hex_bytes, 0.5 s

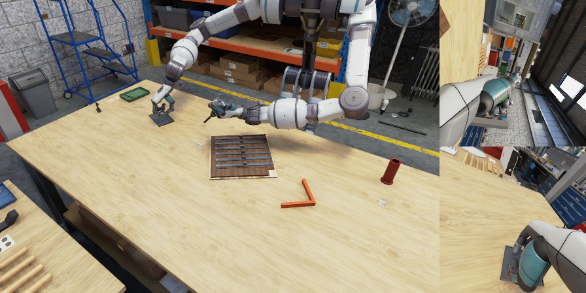R -320 785 1353, 13 99 2, -94 13 -30, 0, tips 24 43 133, 27 74 135, 9 54 93. L -50 561 1136, -65 -72 24, 55 -23 80, 0, tips 85 -116 98, 31 -56 97, 7 -50 89. Base. Camera 844, -2 60 80, 100 3 0

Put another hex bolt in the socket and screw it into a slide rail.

5529A49096348FFC62FFF8008008008008008008008008008CE740847AB3BCD7FDFFF80080080080B80F800800800800800800800
